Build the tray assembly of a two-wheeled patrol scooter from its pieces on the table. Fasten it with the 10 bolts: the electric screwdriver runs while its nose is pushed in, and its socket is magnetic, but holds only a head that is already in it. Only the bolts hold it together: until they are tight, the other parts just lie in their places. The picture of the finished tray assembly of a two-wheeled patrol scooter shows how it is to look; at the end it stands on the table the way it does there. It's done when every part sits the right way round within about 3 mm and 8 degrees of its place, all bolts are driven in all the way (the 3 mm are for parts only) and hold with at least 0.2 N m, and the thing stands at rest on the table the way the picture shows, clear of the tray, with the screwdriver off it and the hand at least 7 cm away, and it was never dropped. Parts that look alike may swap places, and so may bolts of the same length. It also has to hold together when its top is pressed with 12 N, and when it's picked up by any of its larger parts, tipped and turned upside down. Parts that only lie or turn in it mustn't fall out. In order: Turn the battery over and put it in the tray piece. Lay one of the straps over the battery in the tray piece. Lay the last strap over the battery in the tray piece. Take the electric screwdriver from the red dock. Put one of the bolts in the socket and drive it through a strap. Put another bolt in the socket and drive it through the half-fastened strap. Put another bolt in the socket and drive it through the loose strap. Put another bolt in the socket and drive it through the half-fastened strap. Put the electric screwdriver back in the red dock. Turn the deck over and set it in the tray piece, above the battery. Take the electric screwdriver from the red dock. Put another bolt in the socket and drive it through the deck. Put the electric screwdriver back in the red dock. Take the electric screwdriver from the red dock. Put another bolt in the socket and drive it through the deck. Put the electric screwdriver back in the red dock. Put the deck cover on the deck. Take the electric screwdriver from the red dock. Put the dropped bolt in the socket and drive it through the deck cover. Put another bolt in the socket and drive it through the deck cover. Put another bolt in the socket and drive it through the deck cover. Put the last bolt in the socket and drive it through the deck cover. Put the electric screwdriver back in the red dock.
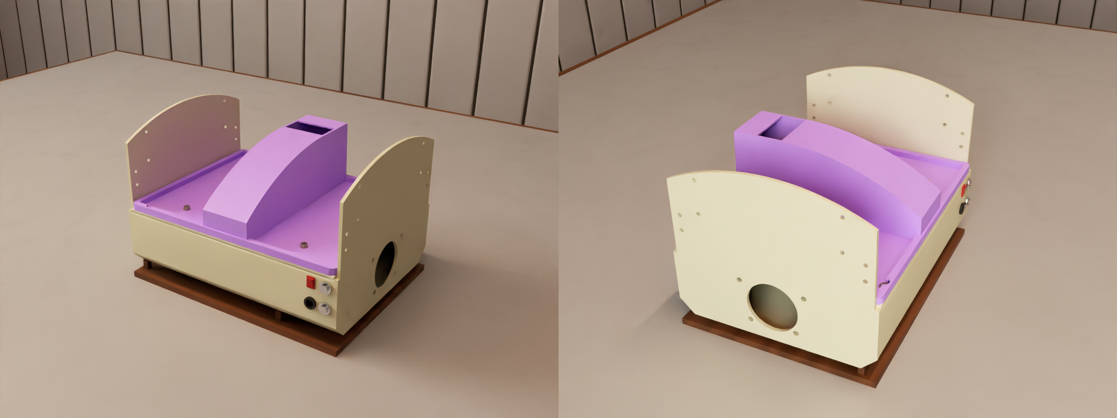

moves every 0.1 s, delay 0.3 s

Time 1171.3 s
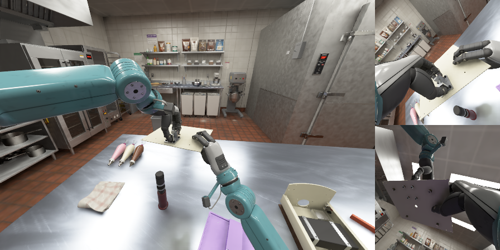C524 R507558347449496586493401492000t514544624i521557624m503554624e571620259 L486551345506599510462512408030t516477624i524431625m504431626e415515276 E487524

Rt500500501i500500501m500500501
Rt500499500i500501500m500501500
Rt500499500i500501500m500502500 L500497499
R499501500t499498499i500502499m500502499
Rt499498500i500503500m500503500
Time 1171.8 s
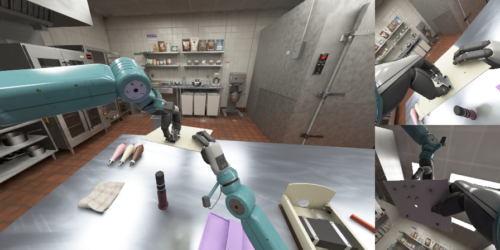C524 R507558347450496586493401492000t514542625i521558624m504555625e571620259 L486551345506599510462511408030t516477624i524431625m504431626e415515276 E487524

Rt500487500i500510501m500508500
Rt501486500i500511501m500509500
Ri500508501m500507501 L500497500502500499500
Ri500502501m500504501 Lt505460483
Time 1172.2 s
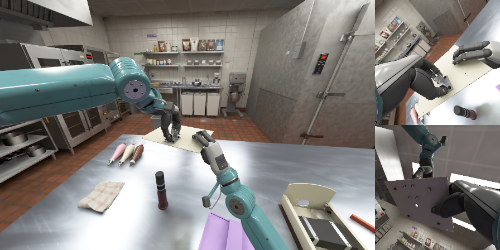C524 R507558347449497586492401492004t514540624i521561624m504558625e571619259 L486551345506599510462512408030t515477624i524432625m504431626e415515276 E487524

Ri500499500 Lm501517493
Ri500497500
Lt506459483i496528489
hold
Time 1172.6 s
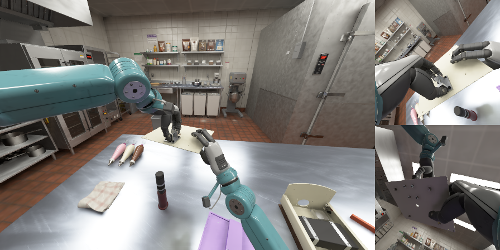C524 R507558347449497586492401492026t515527624i521570625m504567625e571619259 L486550345506599511462513408030t514477624i524432625m504431626e415515276 E487524

hold
hold
L500498499
hold
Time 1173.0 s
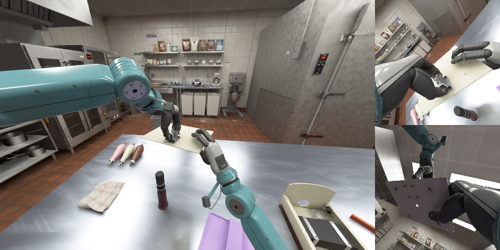C524 R507558347449497586492401492025t515527624i521567625m504567625e571619259 L486550345506599511462513408030t515477624i523432626m505431626e415515276 E487524

Lt506459483
hold
hold
Lt506459483
hold
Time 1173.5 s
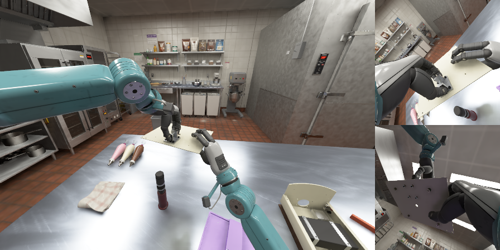C524 R507558347449497586492401492025t515527624i521567625m504567625e571619259 L486551345506599511462513408030t515477624i523432626m505431626e415515276 E487524

hold
Lt506459483
hold
hold
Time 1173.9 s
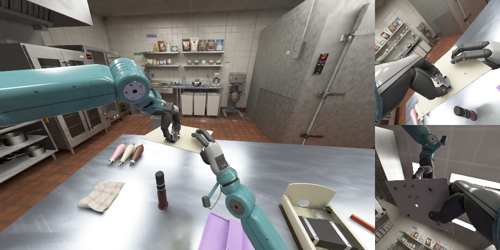C524 R507558347449497586492401492025t515527624i521567625m504567625e571619259 L486551345506599511462513408030t515477624i523432626m505431626e415515276 E487524

hold
Lt506459483
hold
hold
hold
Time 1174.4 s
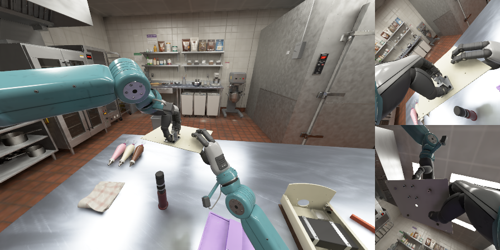C524 R507558347449497586492401492025t515527624i521567625m504567625e571619259 L486551345506599511462513408030t516477624i523431626m505431626e415515276 E487524

hold
hold
hold
hold
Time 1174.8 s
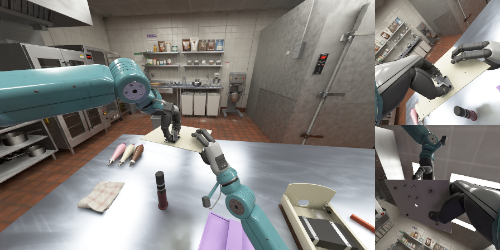C524 R507558347449497586492401492025t515527624i521567625m504567625e571619259 L486551345506599511462513408030t517477624i523431626m505431626e415515276 E487524

hold
hold
hold
hold
Lt504459483
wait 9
Lt503459483
hold
hold
hold
hold
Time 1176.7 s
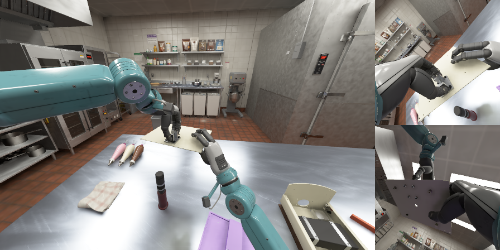C524 R507558347449497586492401492025t515527624i521567625m504567625e571619259 L486551345506599511462513408030t517477624i523432626m505431626e415515276 E487524

hold
hold
hold
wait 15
Lm500517492
